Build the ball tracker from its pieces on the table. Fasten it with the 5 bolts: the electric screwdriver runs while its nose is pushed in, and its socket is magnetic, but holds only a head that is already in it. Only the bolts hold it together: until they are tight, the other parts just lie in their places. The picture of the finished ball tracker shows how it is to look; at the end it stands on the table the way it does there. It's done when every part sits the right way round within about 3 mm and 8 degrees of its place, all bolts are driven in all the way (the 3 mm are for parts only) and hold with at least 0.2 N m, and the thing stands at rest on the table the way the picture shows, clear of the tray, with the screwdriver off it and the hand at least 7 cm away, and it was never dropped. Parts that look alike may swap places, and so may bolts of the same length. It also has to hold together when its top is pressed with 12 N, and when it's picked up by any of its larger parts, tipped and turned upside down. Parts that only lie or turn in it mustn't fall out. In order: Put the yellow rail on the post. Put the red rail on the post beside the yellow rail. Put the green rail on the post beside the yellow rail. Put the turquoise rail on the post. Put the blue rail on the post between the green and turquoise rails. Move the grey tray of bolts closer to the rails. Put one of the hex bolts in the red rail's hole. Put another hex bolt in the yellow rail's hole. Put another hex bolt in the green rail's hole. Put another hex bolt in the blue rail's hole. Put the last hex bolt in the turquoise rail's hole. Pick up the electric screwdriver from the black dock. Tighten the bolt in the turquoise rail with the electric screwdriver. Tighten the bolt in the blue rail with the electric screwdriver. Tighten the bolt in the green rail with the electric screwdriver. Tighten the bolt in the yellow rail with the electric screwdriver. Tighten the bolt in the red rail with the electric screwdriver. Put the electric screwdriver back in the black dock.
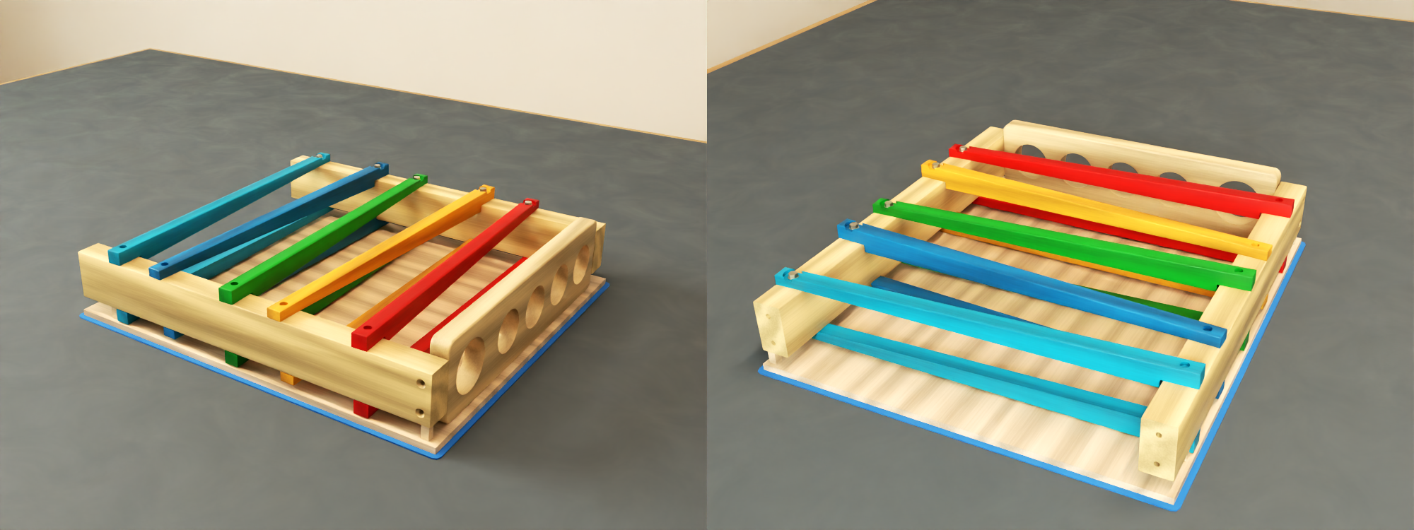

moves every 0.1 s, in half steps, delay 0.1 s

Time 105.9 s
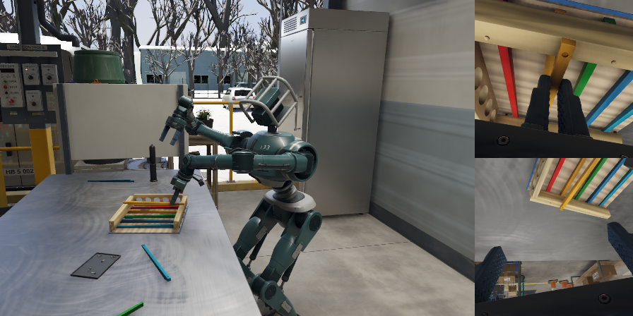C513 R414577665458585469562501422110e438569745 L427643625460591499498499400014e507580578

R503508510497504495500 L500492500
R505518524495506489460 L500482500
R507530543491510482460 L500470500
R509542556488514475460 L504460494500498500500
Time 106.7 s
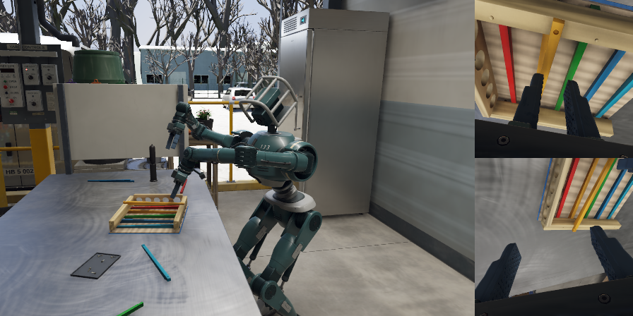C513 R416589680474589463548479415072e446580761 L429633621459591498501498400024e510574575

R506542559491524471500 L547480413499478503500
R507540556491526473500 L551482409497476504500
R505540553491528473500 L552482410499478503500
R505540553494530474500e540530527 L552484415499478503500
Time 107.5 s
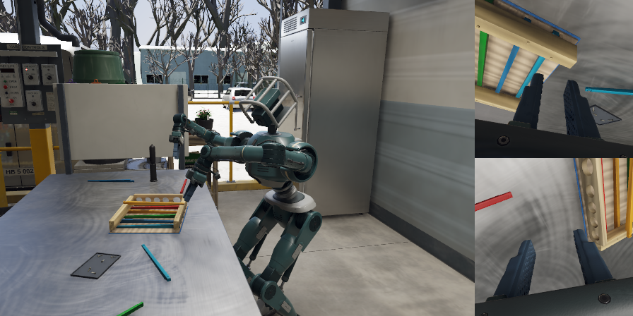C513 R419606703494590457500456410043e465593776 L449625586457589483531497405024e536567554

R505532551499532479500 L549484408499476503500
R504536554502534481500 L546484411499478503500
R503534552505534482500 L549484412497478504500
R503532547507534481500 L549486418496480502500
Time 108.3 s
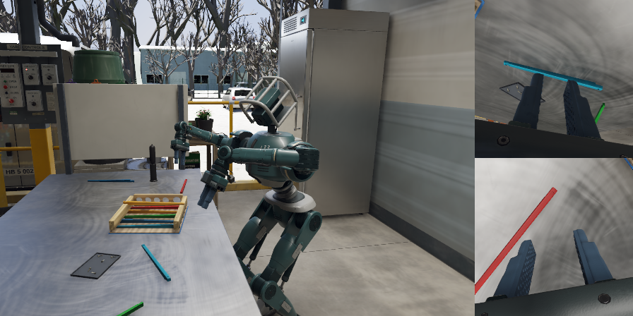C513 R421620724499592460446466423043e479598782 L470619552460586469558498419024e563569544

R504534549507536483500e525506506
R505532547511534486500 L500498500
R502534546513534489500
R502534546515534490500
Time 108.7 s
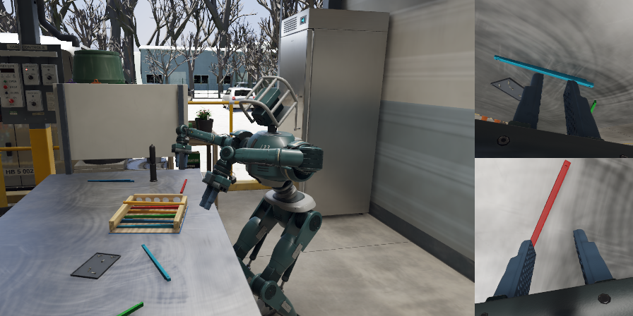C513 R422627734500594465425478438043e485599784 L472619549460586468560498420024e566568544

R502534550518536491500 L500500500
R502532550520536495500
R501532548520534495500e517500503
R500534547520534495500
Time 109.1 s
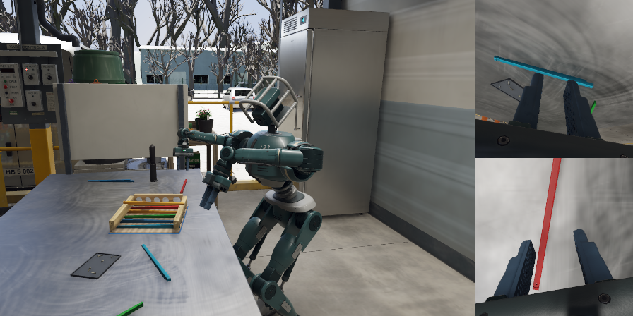C513 R422634744498597477410489458043e490598785 L472619549460586468560498420024e566568544

R501534548520534495500
R503530547520532495500
R503526543517530494500
R503522534513524496500
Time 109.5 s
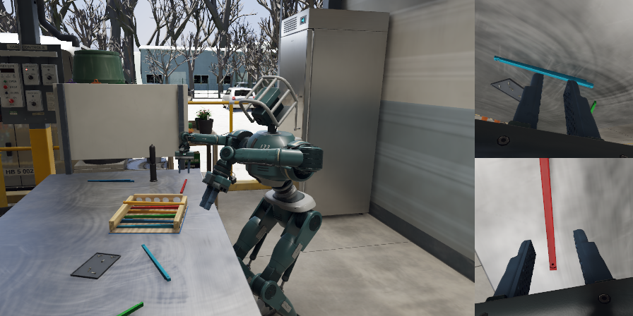C513 R423640754498600491402497480043e492597786 L472619549460586468560498420024e566568543

R502516523508516498500
R502508513504508500500
R500502504502504499500
R501500502
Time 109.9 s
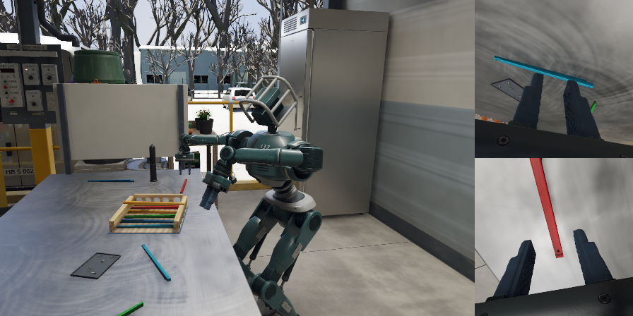C513 R423644759500600498400500493043e493596786 L472619549460586468560498420024e566568543

R500500500
hold
hold
R500496500 L500496500
R500486500 L500488500
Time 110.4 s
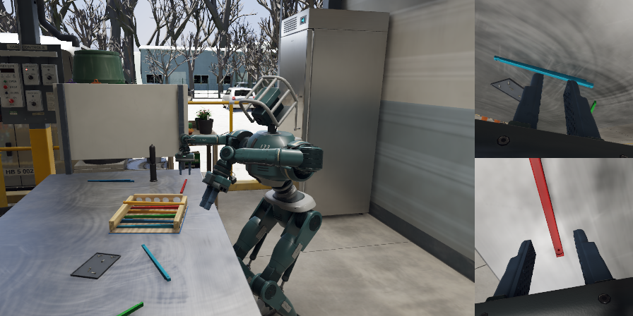C513 R423644759500600499400500493043e493595786 L472619549460586468560498420024e566568543

R500474500e500480500 L500474500e498476501
R500462500e500462500 L500462500e498458501
R500454500e500448500 L500452500e497446499
R500446500e500442500 L500446500e499444498
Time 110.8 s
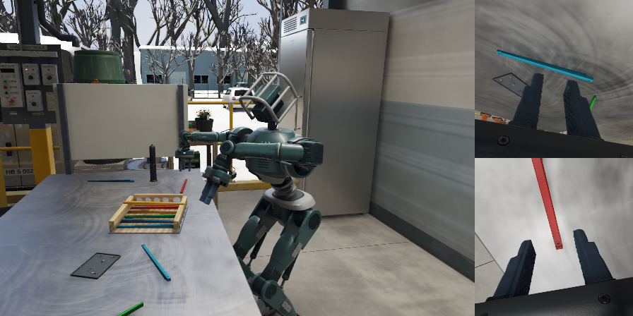C513 R423637759500600499400500493043e493591786 L472612549460586468560498420024e566563544

R500436500e500434500 L500436500e499436498
R502430499e500430500 L500430500e499430498
R500428500e500426500 L500428500e498426496
R500428500e499426498 L500426500e497424493
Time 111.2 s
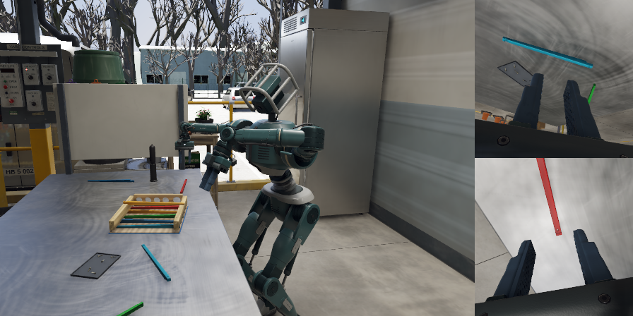C513 R423624759500600499400500493043e493578786 L472599549460586468560498420024e566551544

R500428500e501426497 L502428499e497422490
R500432500e501430497 L502432499e496424487
R500436500e501436497 L500436500e494430483
R500446500e501444497 L500446500e493436481
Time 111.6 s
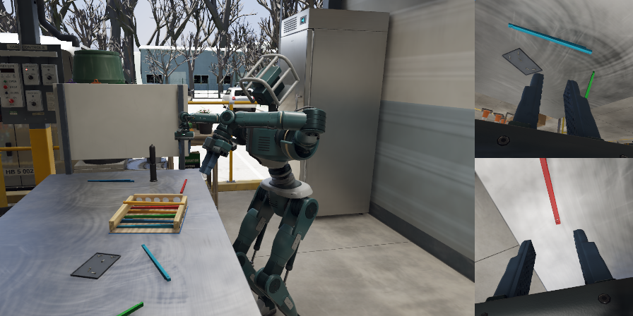C513 R423609759500600499400500493043e493563786 L472584549461586468560498420024e566536546

R500454500e501454497 L500456500e492444479
R500466500e499466498 L500466500e491456478
R500478500 L500478500e491470478
R500490500e499490498 L500490500e493482481
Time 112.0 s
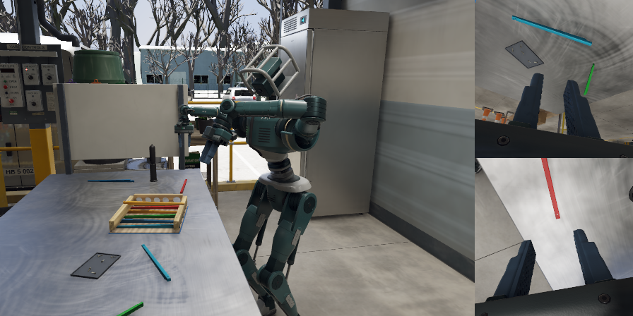C513 R423600759500600499400500493043e493553786 L472575549461586468560498420024e566526546

Le495490485
Re499506498
hold
R500500500
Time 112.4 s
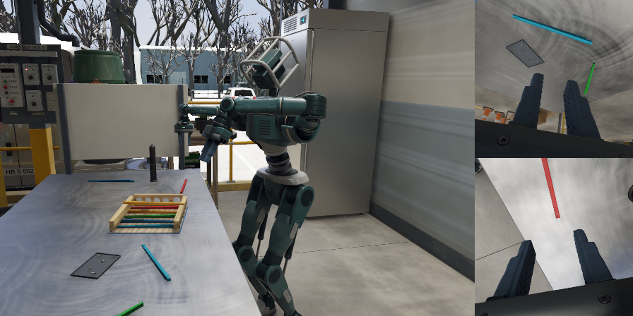C513 R423600759500600499400500493043e493550786 L472575549460586468560498420024e566524544

hold
hold
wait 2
R500506500
R498516501
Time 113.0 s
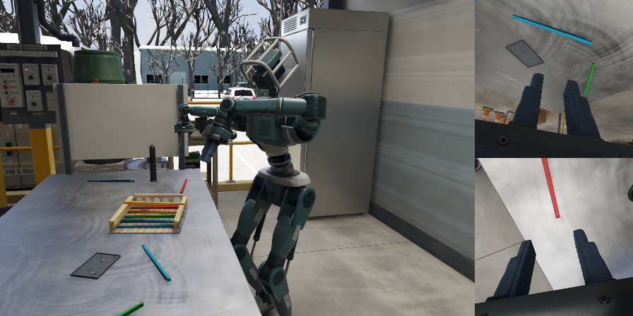C513 R423600759500600499400500493043e493552786 L472575549460586468560498420024e566524544

R498534501
R500554500
R502574499e500506500
R502588499
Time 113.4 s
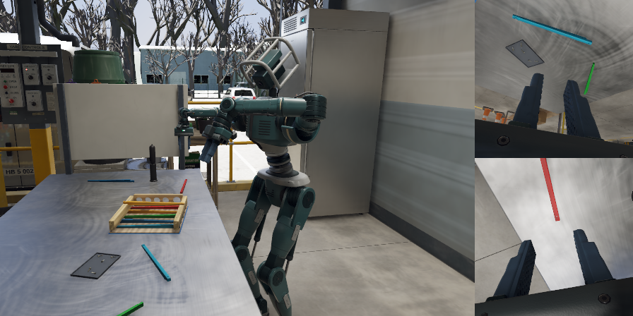C513 R423606759500600499400500493043e493552786 L472574549460586468560498420024e566524544

R501596497e490508498
R500598500
R500590500e480508496
R500578500
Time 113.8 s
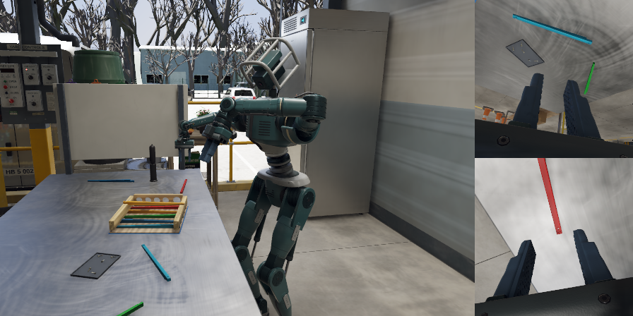C513 R423626759501600499400500493043e490553786 L472574549460586468560498420024e566524544

R500568500501500502500
R500562500e477506493
R500554500
R499544498
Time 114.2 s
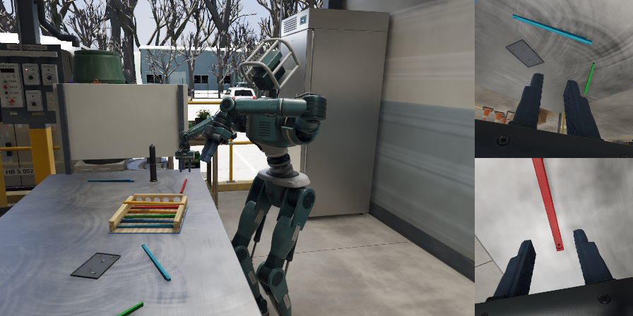C513 R424642759500600499400500493043e485554784 L472574549460586468560498420024e566525544

R502532499
R500520500
R500510500
hold
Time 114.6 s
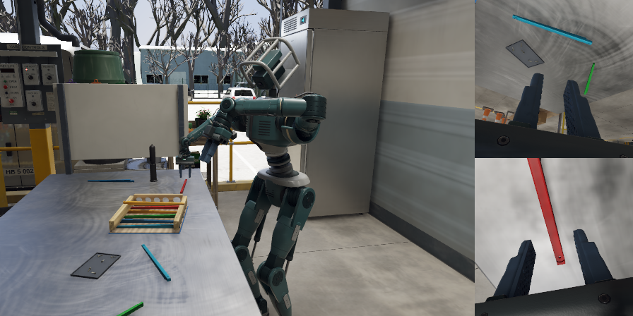C513 R423649759500600499400500493043e481554783 L472575549460586468560498420024e566524544

hold
hold
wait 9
R500504500e490490498
R501508502
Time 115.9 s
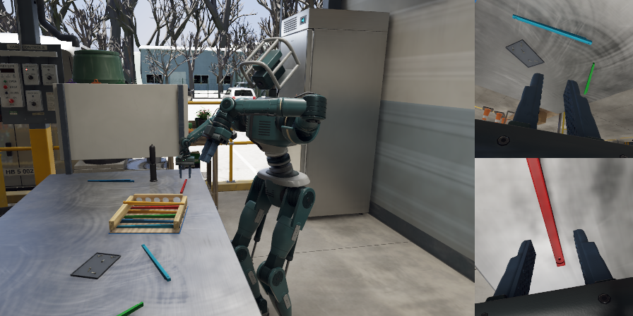C513 R423649759500600499400500493043e481554783 L472574549460586468560498420024e566524544

R501518502500498500500e480488494
R501524502499498498488
R501526502
R501520502e479492493
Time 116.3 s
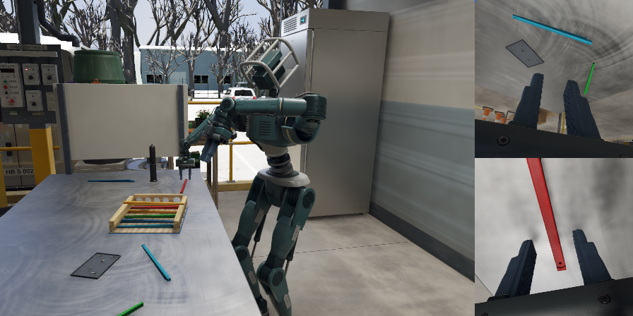C513 R424653759501600499400500492036e477552782 L472574549460586468560498420024e566524544

R501514502
R500506500e486490494
hold
hold
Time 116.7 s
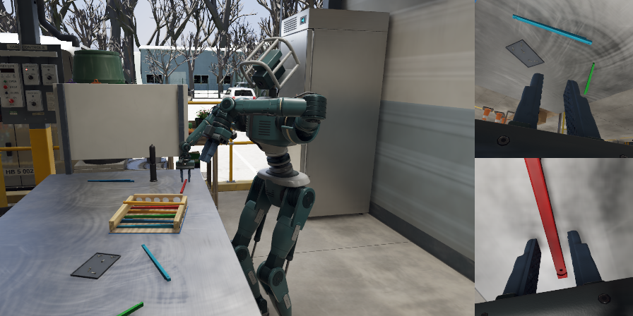C513 R424656760501600499400501492031e474551781 L472574549461586468560498420024e566524544

R500502500
R500500500500500500470
hold
hold
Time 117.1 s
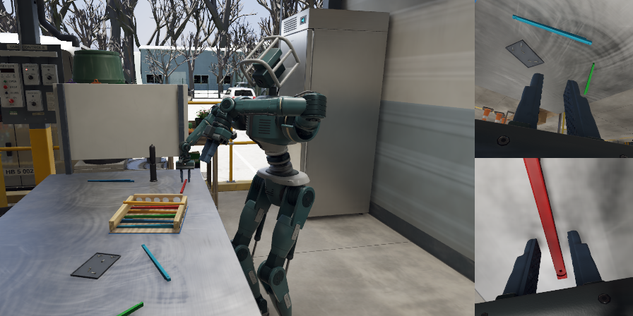C513 R424656759501600499400501492031e473550780 L472575549461586468560498420024e566523544

hold
hold
hold
hold
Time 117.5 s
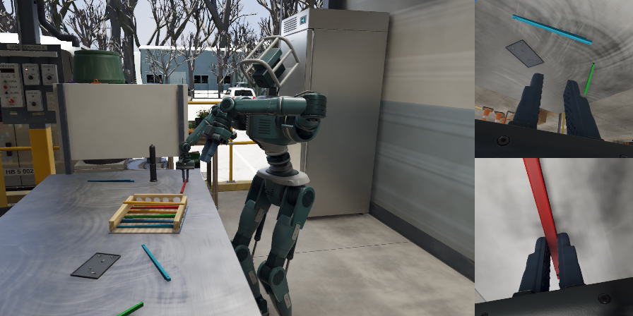C513 R424656759501600499400501492010e473550780 L472574549460586468560498420024e566523544

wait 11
R500498500
R498494501
R500480500e506488504
R500466500
R498454492500496500500e514478506
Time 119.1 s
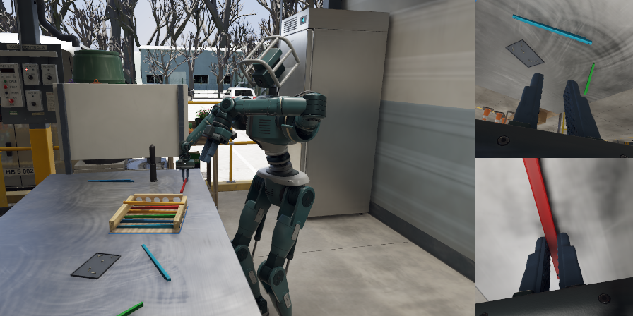C513 R423654759501600499400501492010e474549781 L472574549460586468560498420024e566523544

R493446477500492500500
R485444454500484500500
R476448436500476500500
R470452419500468500500
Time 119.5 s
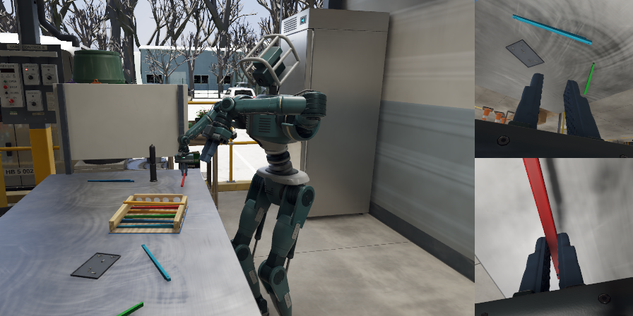C513 R422643755500600499401500486010e476546782 L472575549460586468560498420024e565522544

R466458412500466500500e456506481
R466464407500464500500
R467466405500464500500
R467468403500462500500 L500498500
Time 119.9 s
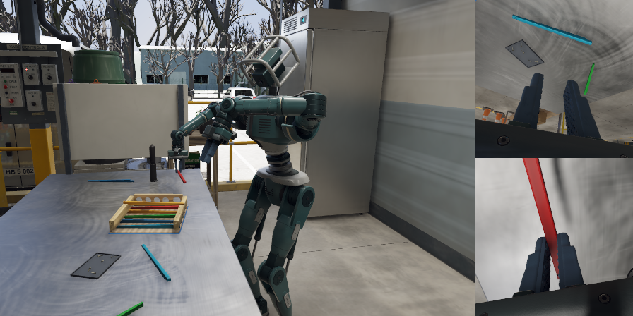C513 R416634737501600499407500463010e468547778 L472575549461586468560498420024e566523544

R464472402500462500500
R463476400500462500500
R463478396498462501500
R465482395498460501500
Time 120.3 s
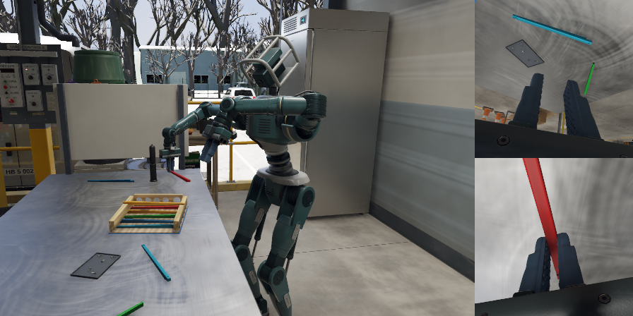C513 R408628717501600500421501439010e454546768 L472574549460586468560498420024e566523544

R465484395499460503500
R466488397501462502500
R465490399501462502500
R463492400500462500500
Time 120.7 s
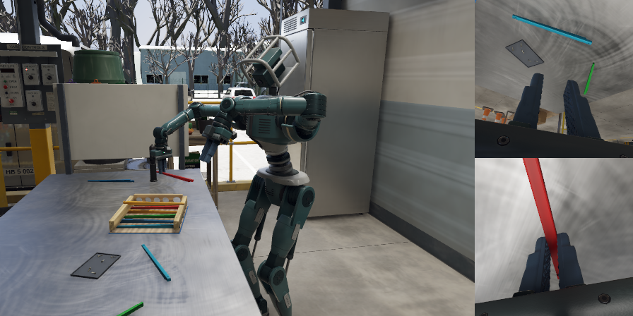C513 R401625695500600500441500419010e440546753 L472574549460586468560498420024e566523544

R462494398498462501500e455496406
R464496398498460501500 Le498502501
R466498397499460503500e467502398
R466504401501462502500
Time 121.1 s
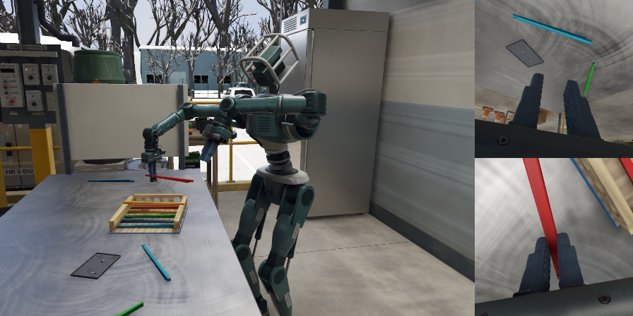C513 R393623673500600499466499406010e430547734 L472574549460586468560498420024e566522544

R465504399499464503500 L500496500500500500500
R470516406500466500500
R469518408500466500500
R472526424501470502500
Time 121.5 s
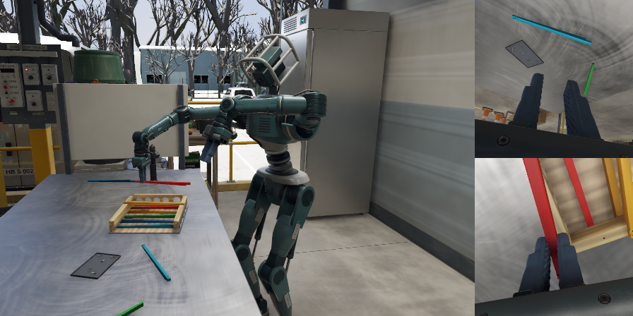C513 R386625653500600500493500400010e427549711 L472575549461586468560497420024e566522544

R478536446499478503500
R485544469499488503500
R494548487
R500540496500498500500
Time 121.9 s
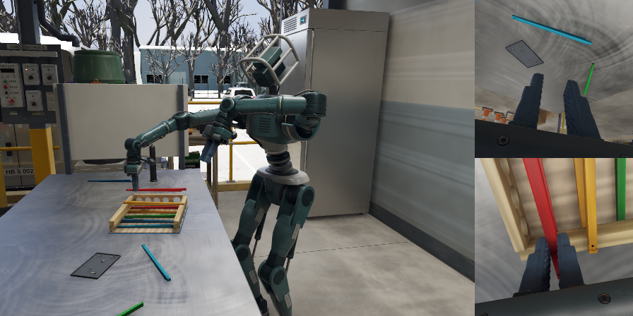C513 R381632640499600500509500400010e429556694 L472575549461586468560497420024e566522544

R500526500
R499514498
hold
hold
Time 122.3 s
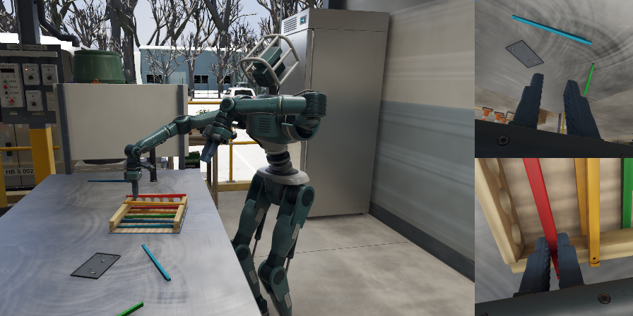C513 R381638639499600500510500401010e431560690 L472574549461586468560497420024e566522544

hold
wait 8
R500502500
R500508500
R499514503
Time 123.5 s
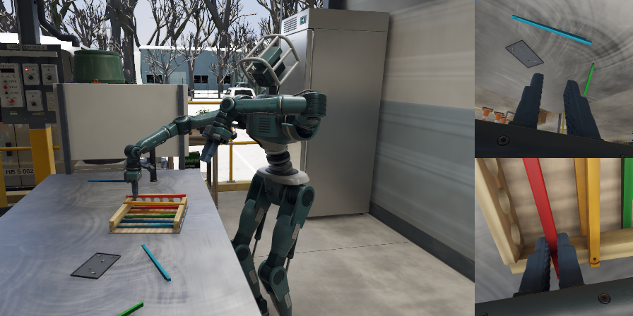C513 R381638640499600500510500401010e431560690 L472574549461586468560498420024e566522544

R499516503
R498514501499500503500
R497510499
R498508501
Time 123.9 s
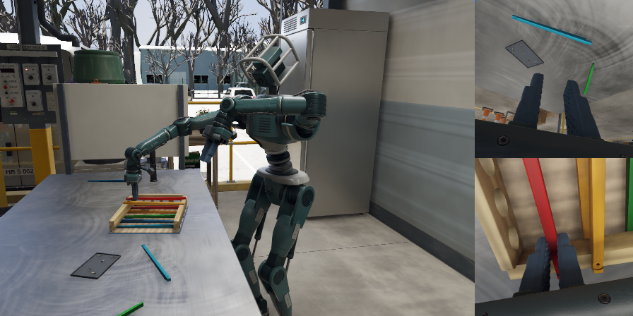C513 R381642640498600499510500401010e431561689 L472575549461586468560498420024e566522544

R500506500
hold
hold
hold
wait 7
